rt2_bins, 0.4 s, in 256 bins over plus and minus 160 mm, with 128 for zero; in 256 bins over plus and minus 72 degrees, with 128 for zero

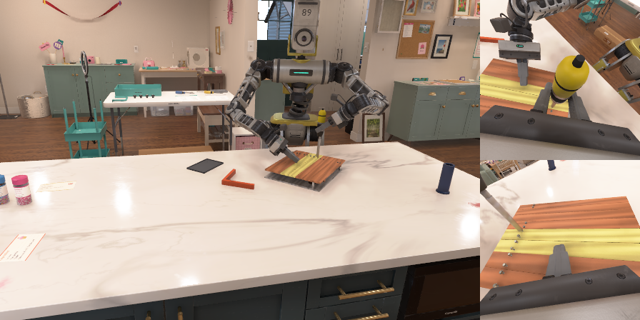R 545 -19 54, 16 80 -58, 98 -19 0, 0. L 471 80 176, -33 -70 -63, -90 43 -1, 31. Base. Camera 1980 -114 559, -94 -10 -34, -11 99 2

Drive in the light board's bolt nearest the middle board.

0 128 128 128 128 128 128 254 128 129 125 128 128 128 205 128 128 128
